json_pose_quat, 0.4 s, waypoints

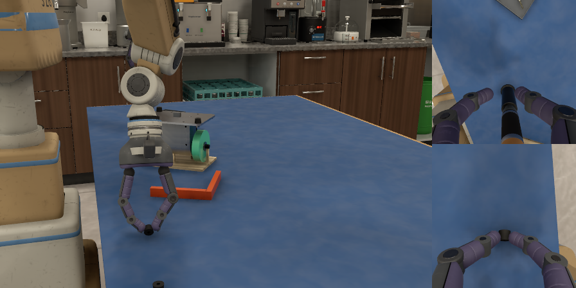R 257 -431 787, -5 -33 -94, -100 9 2, 9, tips 0 -12 146, 0 13 147. L 360 350 956, 1 0 -100, 98 -17 1, 26, tips 0 22 146, 0 -21 147. Base. Camera 167 -1175 1139, 26 93 -27, 96 -27 0
{"right": {"position": [0.257, -0.431, 0.787], "rotation": [0.132, 0.666, -0.726, 0.108], "gripper": 0.009, "thumb": [0.000, -0.012, 0.146], "index": [0.000, 0.013, 0.147]}, "left": {"position": [0.360, 0.350, 0.956], "rotation": [0.002, 0.766, 0.643, 0.002], "gripper": 0.026, "thumb": [0.000, 0.022, 0.146], "index": [0.000, -0.021, 0.147]}, "base": [0.000, 0.000, 0.000]}

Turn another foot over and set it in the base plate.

{"right": {"position": [0.257, -0.431, 0.783], "rotation": [-0.136, 0.664, -0.723, -0.132], "gripper": 0.000, "thumb": [0.000, -0.008, 0.144], "index": [0.000, 0.007, 0.144]}, "left": {"position": [0.359, 0.348, 0.958], "rotation": [0.001, 0.765, 0.644, 0.004], "gripper": 0.027}, "base": [0.000, 0.001, 0.000]}
